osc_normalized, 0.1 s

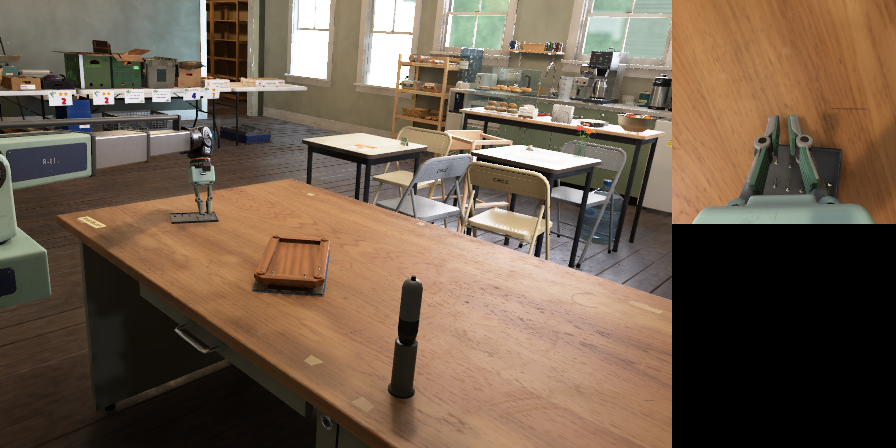R 768 361 56, -13 -37 -92, -95 32 0, 11. Base. Camera -147 -1109 578, 68 66 -31, 71 -70 6

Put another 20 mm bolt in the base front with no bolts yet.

[0.024, 0.100, -0.038, -0.041, 0.015, -0.021, 0.76, 0.000, 0.000, 0.000]
